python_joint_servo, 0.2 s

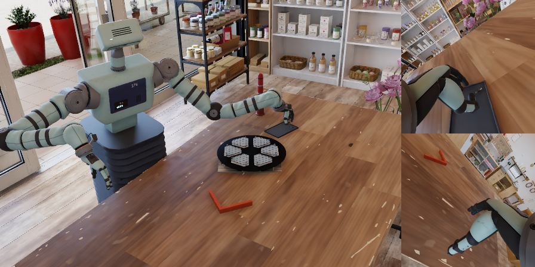R joints 19 81 -3 130 86 -81 62, 454 -319 149, 1 0 -100, 98 17 1, 81, tips 13 -11 103, 18 87 105, 3 89 105. L joints 46 27 57 67 -8 -93 91, 482 685 26, 25 5 -97, 33 -95 3, 12, tips 14 -22 90, 14 -57 91, 5 -36 62. Torso joints 185. Base. Camera 1701 -746 1007, -71 51 -48, 61 79 -7
right.servo_j([0.331, 1.412, -0.058, 2.267, 1.494, -1.413, 1.077])
right.gripper.move(0.081)
right.move_thumb(0.013, -0.011, 0.103)
right.move_index(0.018, 0.087, 0.105)
right.move_middle(0.003, 0.089, 0.105)
left.servo_j([0.807, 0.478, 0.987, 1.161, -0.142, -1.626, 1.582])
left.gripper.move(0.012)
left.move_thumb(0.014, -0.022, 0.090)
left.move_index(0.014, -0.057, 0.091)
left.move_middle(0.005, -0.036, 0.062)
torso.move(0.185)
base.move(0.000, 0.000, 0.000)

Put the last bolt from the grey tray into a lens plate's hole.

right.move_index(0.018, 0.089, 0.104)
left.gripper.move(0.013)
left.move_thumb(0.014, -0.023, 0.090)
left.move_index(0.015, -0.055, 0.091)
left.move_middle(0.005, -0.036, 0.063)
